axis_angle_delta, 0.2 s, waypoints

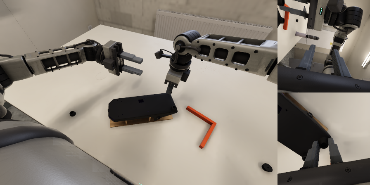R 475 70 103, 0 4 -100, 100 0 0, 21. L 399 183 236, 0 -100 0, 0 0 100, 38. Base. Head 27 50. Camera 109 35 489, 57 29 -77, 45 -89 0

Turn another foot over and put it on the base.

right position: 0.0 0.1 -1.4; rotation: -0.97 -0.09 0.22 2.3; gripper: 0.0
left position: 0.0 -0.1 0.0; rotation: 0.52 0.60 -0.62 0.1
base: 0.0 0.0 0.0
